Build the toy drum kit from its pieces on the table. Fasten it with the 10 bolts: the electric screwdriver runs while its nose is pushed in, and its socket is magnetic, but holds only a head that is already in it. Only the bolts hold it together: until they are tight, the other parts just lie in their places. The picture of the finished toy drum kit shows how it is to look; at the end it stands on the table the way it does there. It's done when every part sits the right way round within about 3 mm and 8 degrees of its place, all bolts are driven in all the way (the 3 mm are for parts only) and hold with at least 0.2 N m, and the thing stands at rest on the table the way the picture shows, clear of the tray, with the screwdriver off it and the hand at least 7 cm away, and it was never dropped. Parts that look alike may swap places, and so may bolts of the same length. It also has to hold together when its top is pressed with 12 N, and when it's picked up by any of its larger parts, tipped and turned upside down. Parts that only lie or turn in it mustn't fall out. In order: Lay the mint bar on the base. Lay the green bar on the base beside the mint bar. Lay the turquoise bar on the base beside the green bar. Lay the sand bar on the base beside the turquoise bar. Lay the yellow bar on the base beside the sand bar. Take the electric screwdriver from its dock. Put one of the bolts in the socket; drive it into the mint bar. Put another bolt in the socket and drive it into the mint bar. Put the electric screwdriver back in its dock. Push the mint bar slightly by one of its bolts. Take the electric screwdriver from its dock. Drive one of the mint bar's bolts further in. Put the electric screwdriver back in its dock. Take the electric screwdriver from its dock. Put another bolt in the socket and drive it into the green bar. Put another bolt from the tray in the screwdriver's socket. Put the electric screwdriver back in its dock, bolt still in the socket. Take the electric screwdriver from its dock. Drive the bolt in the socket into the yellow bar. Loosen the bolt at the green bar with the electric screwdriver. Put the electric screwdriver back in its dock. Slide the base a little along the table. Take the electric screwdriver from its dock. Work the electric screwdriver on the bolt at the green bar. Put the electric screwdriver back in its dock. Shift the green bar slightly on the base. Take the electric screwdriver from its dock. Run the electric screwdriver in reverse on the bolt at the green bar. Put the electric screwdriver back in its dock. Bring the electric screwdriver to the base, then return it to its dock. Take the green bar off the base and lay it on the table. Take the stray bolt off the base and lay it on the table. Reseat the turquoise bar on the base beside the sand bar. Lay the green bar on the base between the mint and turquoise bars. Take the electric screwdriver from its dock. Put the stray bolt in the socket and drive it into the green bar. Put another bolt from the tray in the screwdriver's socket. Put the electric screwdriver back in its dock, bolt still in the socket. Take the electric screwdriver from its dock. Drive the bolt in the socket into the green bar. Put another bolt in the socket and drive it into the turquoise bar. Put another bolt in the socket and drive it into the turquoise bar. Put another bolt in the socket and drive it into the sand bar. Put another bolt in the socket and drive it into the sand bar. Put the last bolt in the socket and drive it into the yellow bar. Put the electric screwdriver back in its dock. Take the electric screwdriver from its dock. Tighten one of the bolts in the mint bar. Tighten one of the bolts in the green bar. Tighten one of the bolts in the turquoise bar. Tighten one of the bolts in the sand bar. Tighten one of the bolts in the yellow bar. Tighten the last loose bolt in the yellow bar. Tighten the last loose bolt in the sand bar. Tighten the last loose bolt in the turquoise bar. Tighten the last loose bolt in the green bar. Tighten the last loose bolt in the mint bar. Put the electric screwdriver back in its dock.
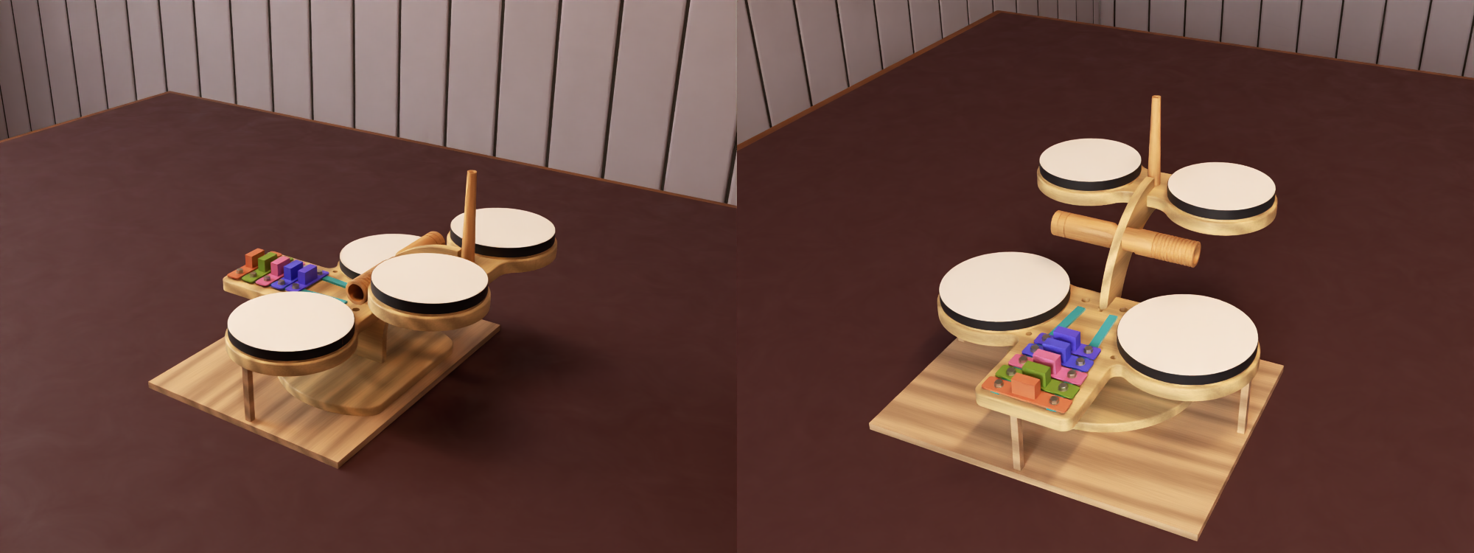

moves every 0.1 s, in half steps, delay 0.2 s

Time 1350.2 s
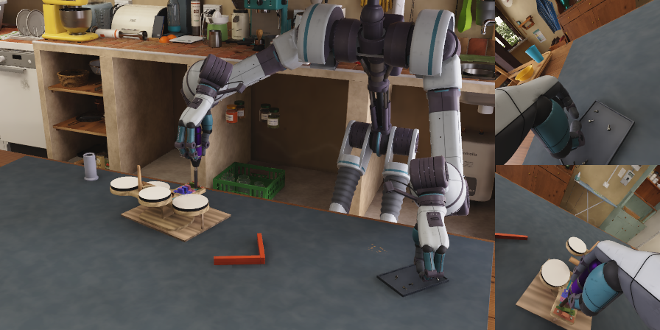C521 R461647653500600498438499422024t522535653i534578654m509582654e454638779 L605689550497600497496503600000t524455633i527428635m508446593e658689665

hold
hold
hold
hold
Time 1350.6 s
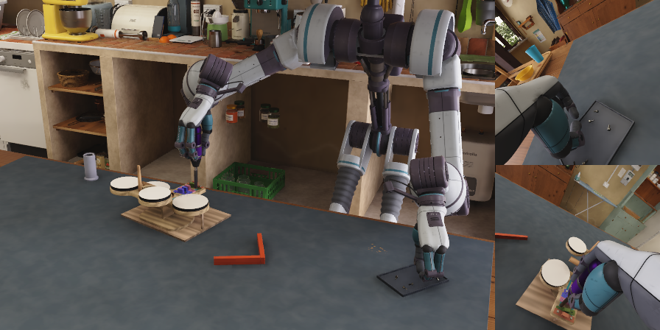C521 R461647653500600498438499422024t522535653i534578654m509582654e454638779 L605689550497600497496503600000t524455633i527428635m508446593e658689665

hold
hold
hold
hold
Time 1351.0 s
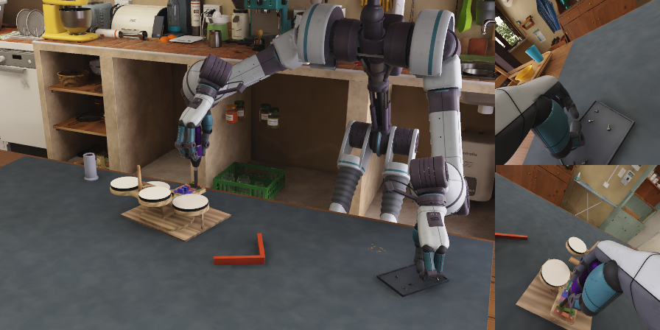C521 R461647653500600498438499422024t522535653i534578654m509582654e454638779 L605689550497600497496503600000t524455633i527428635m508446593e658689665

hold
hold
hold
R496500500501500497500
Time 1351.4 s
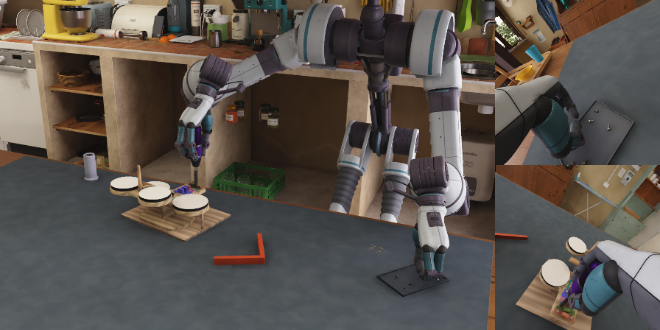C521 R461647653500600498438499422024t522535653i534578654m509582654e454638779 L605689550497600497496503600000t524455633i527428635m508446593e658689665

R492500503501500494500
R489500502501500494500
R490500504500500493500m499486494
R490500504500500493500
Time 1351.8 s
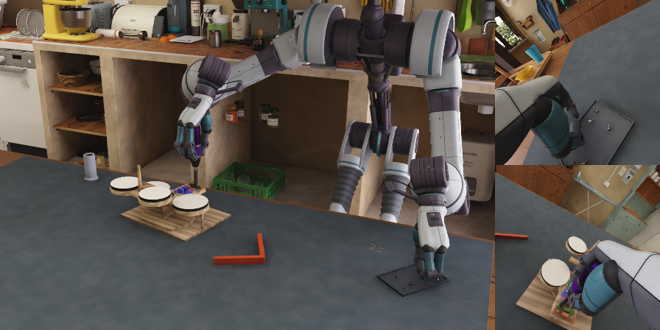C521 R460647654503600499438500422024t522535653i534578654m509582654e454638779 L605689550497600497496503600000t524455633i527428635m508446593e658689665

R490500504501500494500
R492500503501500494500
R491500501501500494500
R491500501501500494500i498490497
